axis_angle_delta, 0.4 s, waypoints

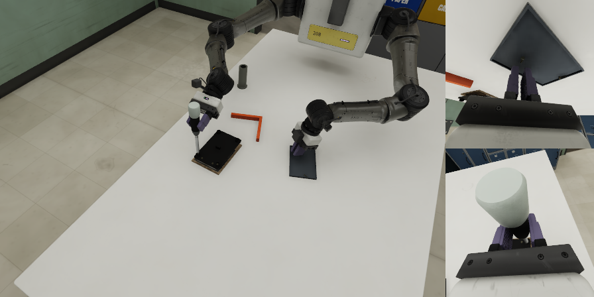R 820 -234 181, 91 -1 -41, -1 -100 1, 31. L 630 78 36, 19 -17 -97, 66 76 -1, 9. Base. Camera 1404 203 865, -58 -33 -74, -50 87 0

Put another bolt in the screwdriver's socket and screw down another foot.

right position: 0.2 0.0 -0.5; rotation: -0.05 -0.50 0.87 0.3; gripper: 0.0
left position: 0.1 0.0 0.0; rotation: -0.34 -0.16 0.93 0.5; gripper: 0.9
base: 0.0 0.0 0.0
